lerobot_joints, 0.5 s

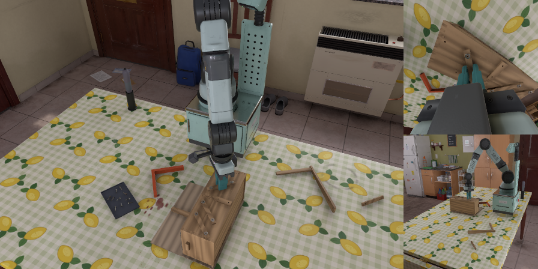R joints -16 31 10 126 -11 23 -98, 347 130 928, 0 1 -100, 73 68 1, 12. Camera 1009 379 1735, -69 -33 -64, -42 91 -2
{"j1.pos": -16.0, "j2.pos": 31.3, "j3.pos": 9.8, "j4.pos": 126.1, "j5.pos": -11.2, "j6.pos": 23.1, "j7.pos": -98.2, "grip.pos": 13}

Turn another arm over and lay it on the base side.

{"j1.pos": -16.3, "j2.pos": 31.9, "j3.pos": 9.5, "j4.pos": 126.2, "j5.pos": -11.5, "j6.pos": 22.4, "j7.pos": -97.9, "grip.pos": 29}
